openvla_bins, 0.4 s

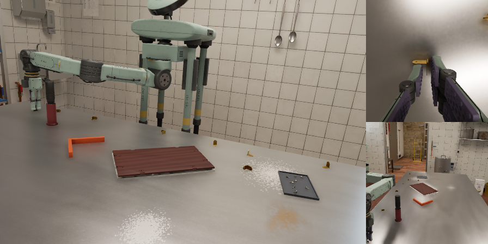R -757 -82 1377, -8 95 29, 79 24 -57, 12. Base. Camera 403, 8 -95 -29

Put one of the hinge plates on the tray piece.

133 127 136 128 128 128 26 128 128 128
